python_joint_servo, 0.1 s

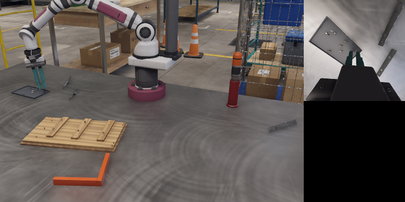R joints 67 56 73 -19 65 59, 182 -445 795, -5 7 -100, -59 80 9, 10. Camera 1176 582 1318, -82 -39 -41, -42 91 -1
arm.servo_j([1.172, 0.985, 1.272, -0.337, 1.142, 1.035])
arm.gripper.move(0.010)

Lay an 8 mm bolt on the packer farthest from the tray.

arm.servo_j([1.171, 0.989, 1.277, -0.334, 1.125, 1.042])
